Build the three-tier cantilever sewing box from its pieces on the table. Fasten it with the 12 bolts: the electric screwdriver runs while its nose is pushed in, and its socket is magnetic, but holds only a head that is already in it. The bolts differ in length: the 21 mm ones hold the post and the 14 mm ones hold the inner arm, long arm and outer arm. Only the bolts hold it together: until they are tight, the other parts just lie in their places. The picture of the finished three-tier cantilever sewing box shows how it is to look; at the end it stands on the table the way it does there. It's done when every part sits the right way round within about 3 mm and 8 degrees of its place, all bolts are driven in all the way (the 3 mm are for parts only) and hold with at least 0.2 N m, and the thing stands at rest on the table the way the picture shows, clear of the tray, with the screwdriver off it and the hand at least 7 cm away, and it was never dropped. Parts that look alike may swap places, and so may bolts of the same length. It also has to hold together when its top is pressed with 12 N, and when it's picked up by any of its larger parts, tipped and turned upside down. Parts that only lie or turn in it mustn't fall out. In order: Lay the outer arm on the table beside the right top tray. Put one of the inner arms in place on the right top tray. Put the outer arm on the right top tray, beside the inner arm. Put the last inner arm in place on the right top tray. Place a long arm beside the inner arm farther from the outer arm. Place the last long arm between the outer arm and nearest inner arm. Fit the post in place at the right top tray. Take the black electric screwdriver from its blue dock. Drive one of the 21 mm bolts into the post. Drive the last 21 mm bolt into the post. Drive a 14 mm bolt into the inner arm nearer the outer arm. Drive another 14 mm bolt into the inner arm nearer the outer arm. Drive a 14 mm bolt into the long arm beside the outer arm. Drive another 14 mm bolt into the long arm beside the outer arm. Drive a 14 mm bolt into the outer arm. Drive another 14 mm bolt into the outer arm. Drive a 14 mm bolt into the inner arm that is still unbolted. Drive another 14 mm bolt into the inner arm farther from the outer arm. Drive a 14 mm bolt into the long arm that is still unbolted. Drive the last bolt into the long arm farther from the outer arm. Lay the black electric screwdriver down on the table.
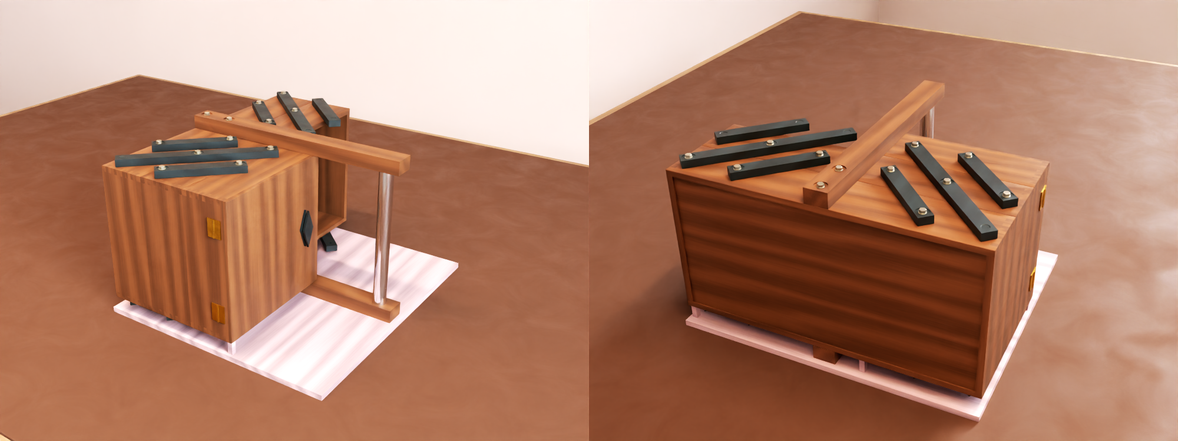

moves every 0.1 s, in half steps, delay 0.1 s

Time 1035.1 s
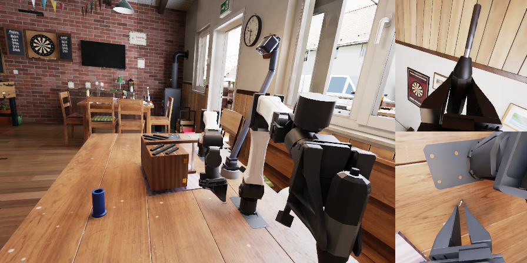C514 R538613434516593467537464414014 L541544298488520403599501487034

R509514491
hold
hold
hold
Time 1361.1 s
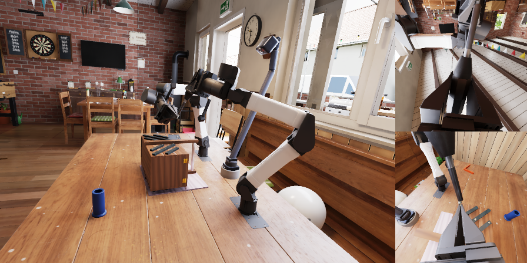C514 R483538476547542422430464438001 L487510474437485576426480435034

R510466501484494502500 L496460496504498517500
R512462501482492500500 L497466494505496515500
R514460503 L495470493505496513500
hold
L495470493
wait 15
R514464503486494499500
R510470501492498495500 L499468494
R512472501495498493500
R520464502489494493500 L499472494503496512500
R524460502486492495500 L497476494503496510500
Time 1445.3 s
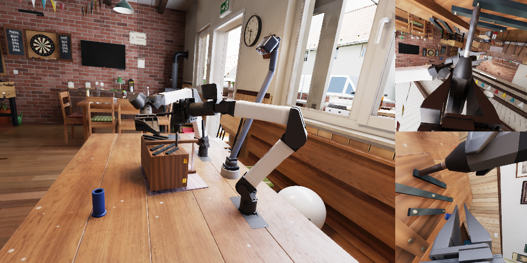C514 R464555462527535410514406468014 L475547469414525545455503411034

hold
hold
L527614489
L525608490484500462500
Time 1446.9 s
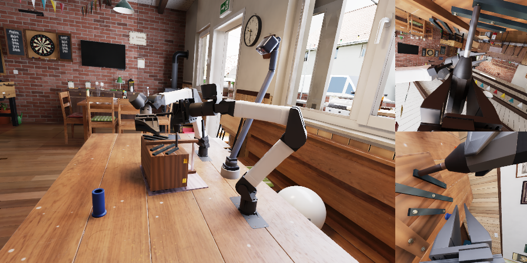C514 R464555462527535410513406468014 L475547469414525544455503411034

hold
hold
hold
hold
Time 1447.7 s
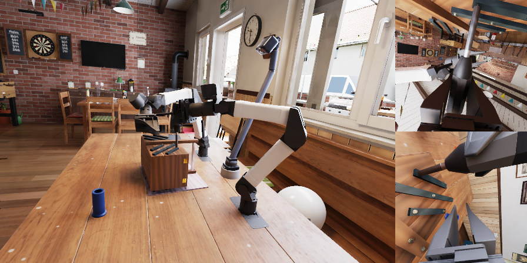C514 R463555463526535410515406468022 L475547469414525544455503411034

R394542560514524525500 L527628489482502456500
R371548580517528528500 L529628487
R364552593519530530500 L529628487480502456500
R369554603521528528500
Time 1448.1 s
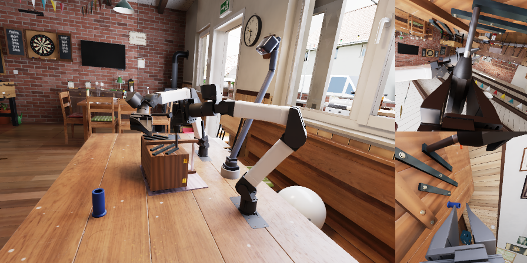C514 R449559472511541409520410462022 L475548469414526544455503411034

R378556610523526528500 L527626489
R386556615525524527500
R392558618528522525500
R397558622530520523500 L529626487
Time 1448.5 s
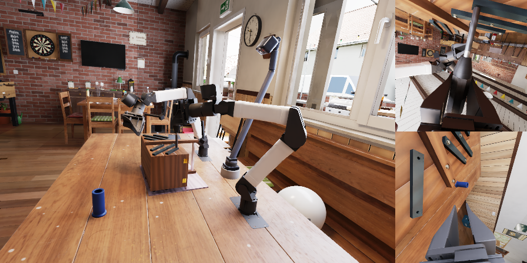C514 R432565488494549413525416451022 L474548469414526544455503411034

R403560627532520521500
R414562634534518520500
R424562639535518516500
R431562646537516514500 L527628487480502456500
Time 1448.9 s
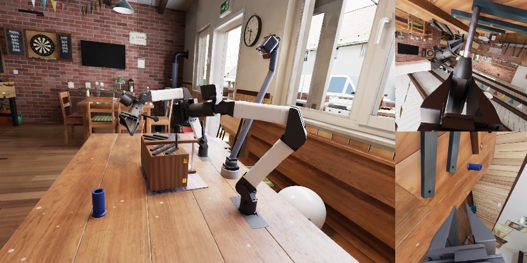C514 R420571505480557421526425439022 L475548469414526544455504411034

R439562651537514512500
R444562655537512510500
R454562658537510508500 L529626487
R466560659538508506500
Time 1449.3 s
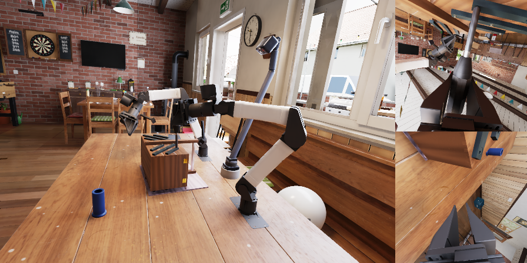C514 R411577526470566431524436427022 L474548469414526545455504411034

R478558661538504504500
R490554662540502502500 L529628487
R496552664538500500500
R502550665538500498500
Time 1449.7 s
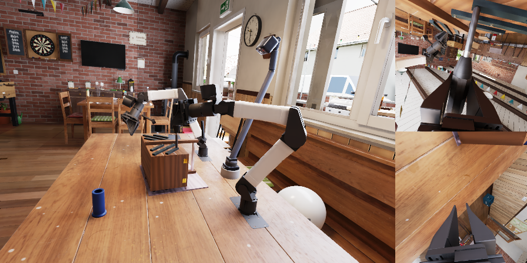C514 R408583547466575443521447418022 L474548469414526545455504411034

R506552665539498496500
R512554666537496494500
R520556665537494492500 L529626489
R528552664535492491500 L519594494485500466500
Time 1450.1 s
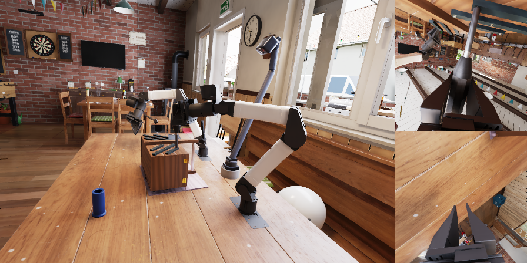C514 R408589569465582456519460410022 L474548469414526545455504411034

R536546662535492489500 L508556499494502481500
R538540661533490489500 L502516504501502494500
R538536659531490489500 L493482507505502507500
R542534659531488487500 L493476509507502509500
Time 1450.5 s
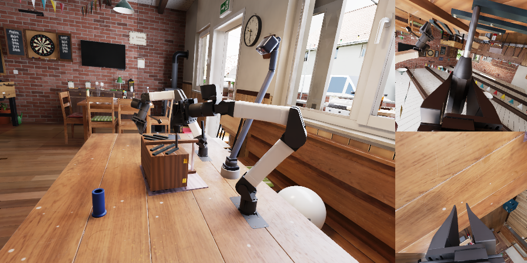C514 R412594591467589467518472406022 L475547469414525545455505411034

R549536658529488487500 L491478509
R559538657528486485500
R567538655528486483500
R571534652526486482500
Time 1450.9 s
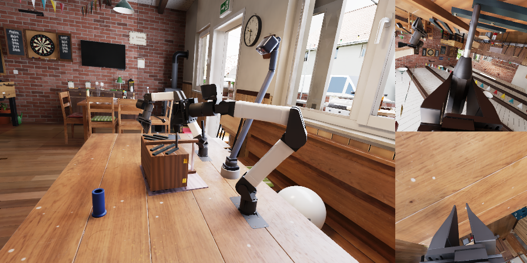C514 R418598613472593478518483403022 L475547469414524545455505411034

R571530650526484482500
R574524648524484484500
R578522648524484484500
R584520647522484482500
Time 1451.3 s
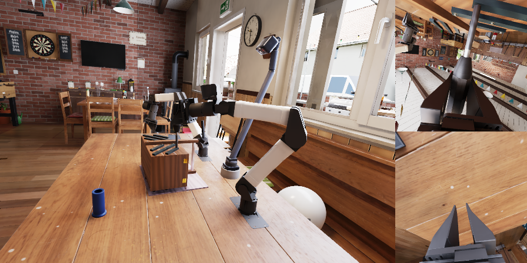C514 R427601633477596487521492402022 L475547469414524545455505411034

R592520642520486480500
R599520639518484480500
R605522631518484480500
R610522628516486480500
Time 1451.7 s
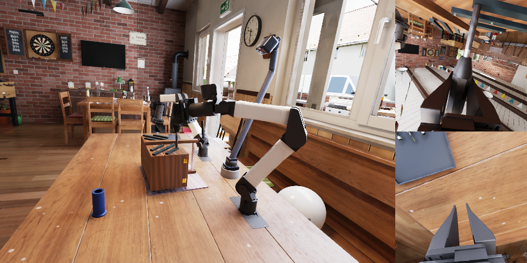C514 R440602652483598496523500403022 L475547469414524545455505411034

R610524626516486480500
R604526627518488482500
R596530626520488484500
R588544605516490483500
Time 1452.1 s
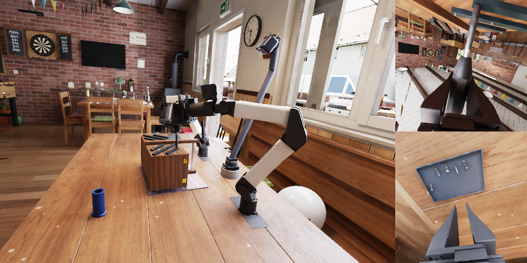C514 R455604669490599503525505403022 L475547469414524545455505411034

R578554584511494487500
R552538562513496493500
R528518539512496499500
R514512520510496501500
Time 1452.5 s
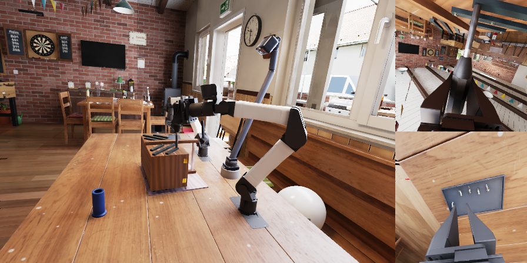C514 R464609678494600507525509404022 L475547469414524545454505411034

R503504512
R499494512
R499484512510498503500
R497476514
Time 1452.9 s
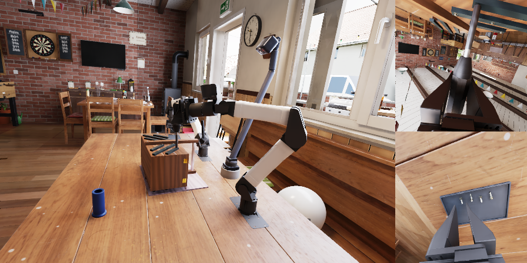C514 R465613678494600507526508404022 L475547469414524545454505411034

hold
hold
hold
L493450507510502517500
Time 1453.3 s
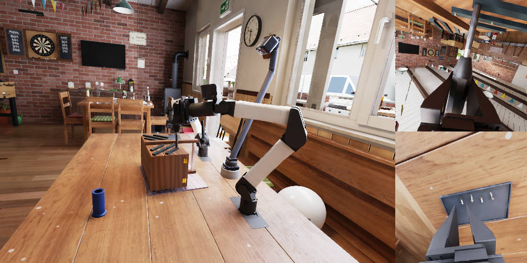C514 R465613678494600507526508404022 L475546469414524545454505411034

L498380504520500540500
L502330502529500555500
L502310500530500561500
L504296500532502565500
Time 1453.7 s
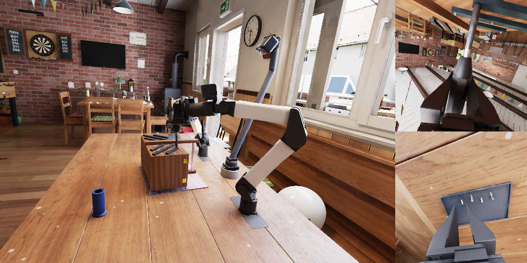C514 R465613678494600507526508404022 L475546469414523545455506411034

L506290501531502567500
L506286501531502569500
hold
hold
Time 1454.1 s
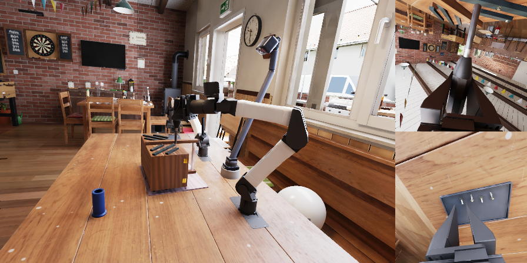C514 R465613678494600507526508404022 L475537469412512546454506411034

hold
L506398501515502534500
L502440502508502519500
L500462502503502512500
L500466502
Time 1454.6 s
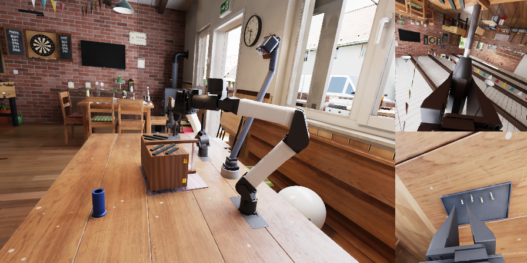C514 R465613678494600507526508404022 L475533469412507546454505411034

hold
hold
hold
hold
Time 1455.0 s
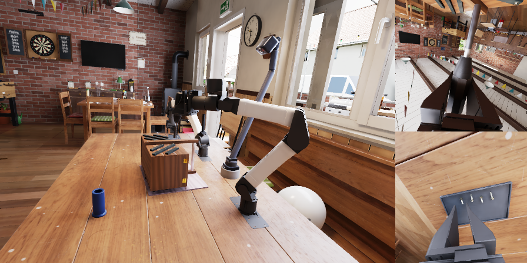C514 R465613678494600507526508404022 L475535469412510546454505411034

hold
hold
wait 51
R499474512510498503490
R497472510
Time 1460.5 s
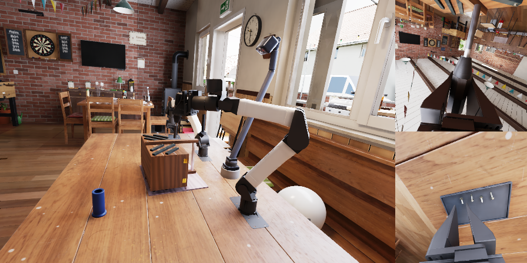C514 R465613678494600507526508404019 L475535469412511546454505411034

R495468506508500505500
R496488502502500502500
R498522498496500498500
R501538494492500495500
R501544494490500495500
R503546494
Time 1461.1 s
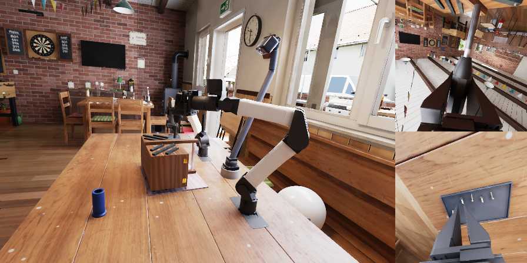C514 R465614678495600507526508404012 L475535469412511546454505411034

R503544494490500495500
R501534494
hold
R498522496494500497495
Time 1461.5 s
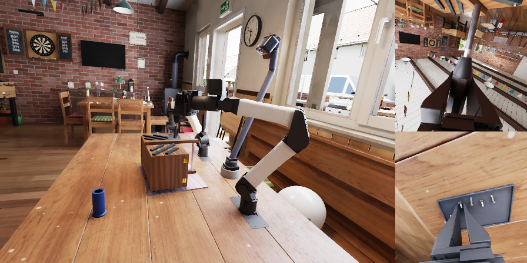C514 R465617678496600504526505404012 L475535469412511546454505411034

hold
hold
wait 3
R498522500496500498495
hold
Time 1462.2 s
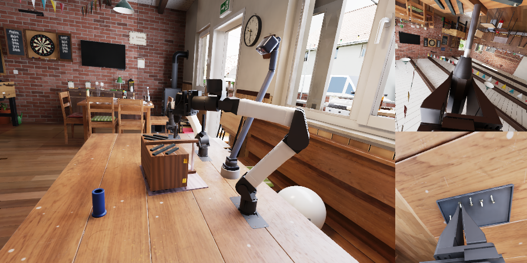C514 R465617677496600504526504403004 L475535469412511546454505411034

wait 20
R498518498496500500500 L498444504
R500480498500502502500 L501420506508506523500
R498436496504504504500 L511386511507514529500
R486412475501508506500 L534336520509530547500
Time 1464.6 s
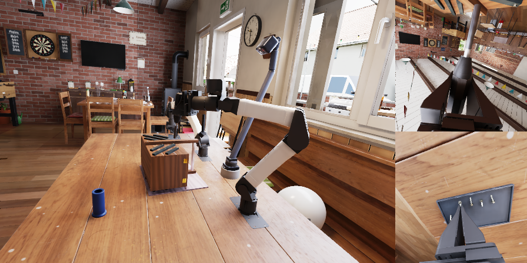C514 R465617677496600504526504403001 L475536469412511546454505411034

R471400451497514510500 L561284528511546569500
R457406411487522509500 L584262528510556585500
R447420370479526508500 L600268522507558593500
R437436343473528505500 L603286514505552593500
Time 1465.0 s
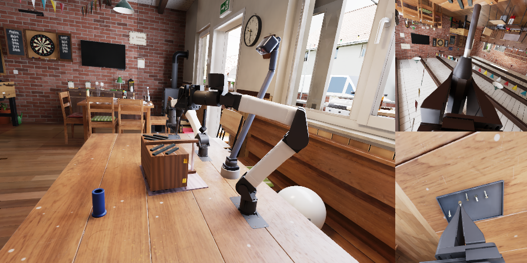C514 R463609673495600501521502402001 L479525472419502559441500419034

R437450331470530503500 L598308506503544589500
R445460326468532501500 L584332502502534581500
R451462330468534499500 L570354499503524571500
R456460335470534499500 L559370496504516561500
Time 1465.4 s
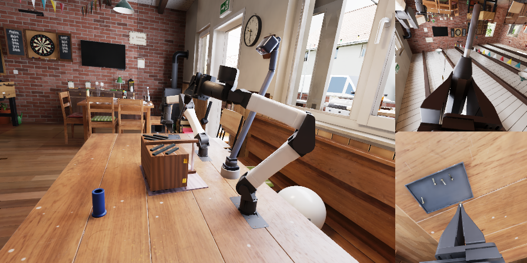C514 R454604652494599491513491401001 L487512473433486573429485432034

R458452337472536497500 L551380493505510555500
R460448337474536497500
R462444335474536497500
R469446332474536495500
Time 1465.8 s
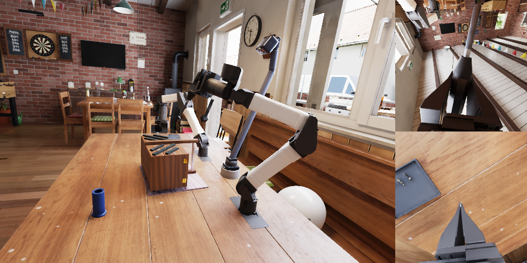C514 R447601632494598480502480402001 L490509474438483577426479436034

R475446331473536493500
R479446333473536493500
R480444335473536491500
R478446339475536493500
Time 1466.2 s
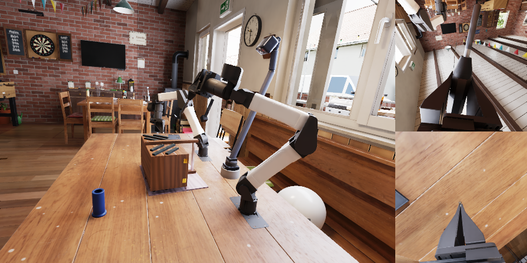C514 R442595611493595471490470405001 L490509474439483577426478437034

R476446341474536495500
R480448341475536493500
R486448342473536493500
R491448344473534491500
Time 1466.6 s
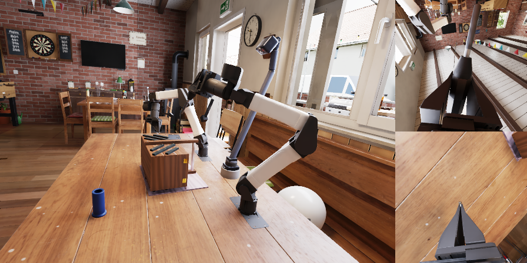C514 R439590590493592462478462410001 L490509474439483577426478437034

R497446347471534489500
R501444347471532487500
R505442348471530487500
R509440348469528485500
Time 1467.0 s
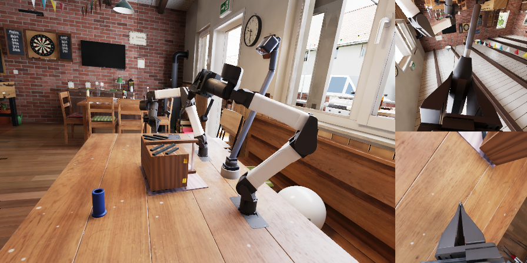C514 R439584569494588453467454418001 L490509474439483577426478437034

R515440349470528483500
R519438347468526479500
R521436347468524477500
R527436350468522475500
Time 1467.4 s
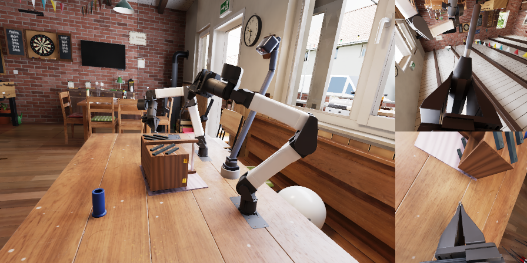C514 R442578549497583444456449426001 L490509474439483577426478437034

R531434352467520473500
R538434357467518471500
R544432360467516469500
R550432360469512467500
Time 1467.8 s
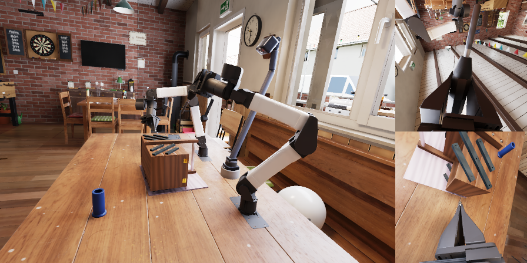C514 R446571529504576435447446435001 L490509474439483577426478437034

R558432361470508463500
R564430366472506461500
R569428370472504461500
R575418377472500461500
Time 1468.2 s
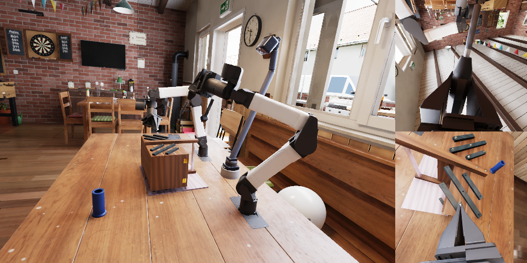C514 R454564510514567427438449440001 L490509474439483577426478437034

R576404381471498465500
R580398385471494465500
R583398390474490463500
R583404392476486463500
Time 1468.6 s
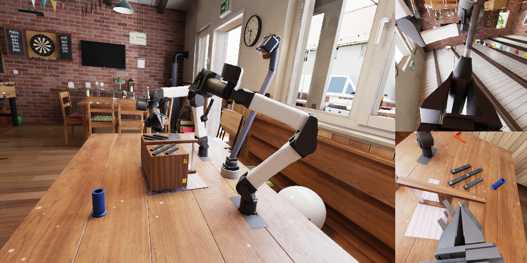C514 R465557494528557423432455442001 L490509474439483577426478437034

R583410396480484464500
R579408413481484470500
R577406435484486478500
R560420460491492487500
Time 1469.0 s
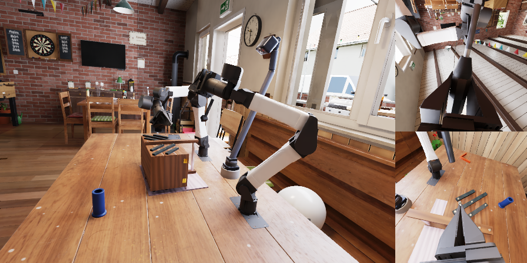C514 R478547481542547422431460439001 L490509474439483577426478437034

R542434480497498494500
R527444491498502500500
R520446498498502504500
hold
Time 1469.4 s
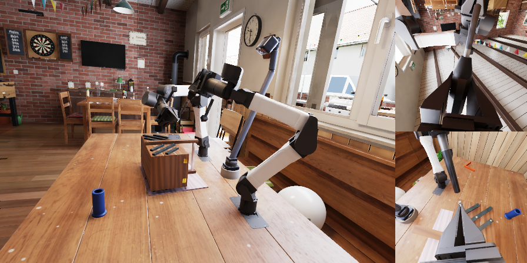C514 R484541476546544423431463437001 L490509474439483577426478437034

R514460501
hold
hold
R512480505
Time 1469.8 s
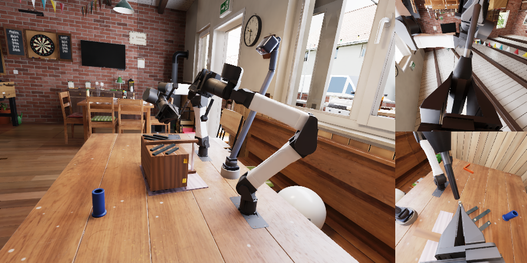C514 R484538476546544423432462438001 L490509474439483577426478437034

hold
hold
hold
L532396485
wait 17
R512480505498500502500 L527404487510500537500
R514480501494496497500 L519420490509498531500
R518480500491492493500 L513434491509498527500
R520478500 L513434493510498525500
R524474500489490493500 L511438493
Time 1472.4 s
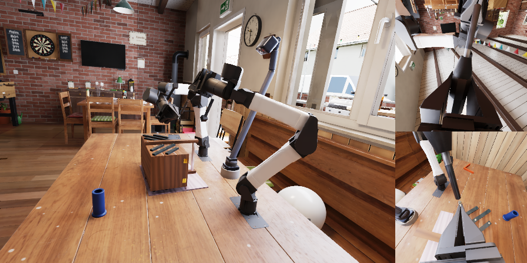C514 R485538476546543422431462438001 L490509474439483577426478437034

R524472502489490493500 L509446493508498521500
R522470502488490495500 L505454492508496519500
R522468504488492495500 L501460492507496515500
R520470504488492495500 L499464492
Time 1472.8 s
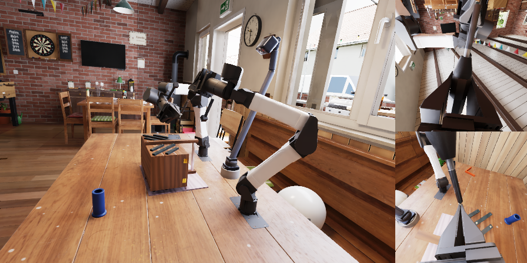C514 R486536476549540423432462437001 L490509474439484577426478437034

R520470504
hold
hold
L499464492507496515500
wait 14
R514470503493496493500 L499466492505496515500
R508468505495500489500 L499468494505496513500
R514466503493496491500 L497472494
R522464502489494493500 L495474493503496510500
R520462504489494493500 L495478493
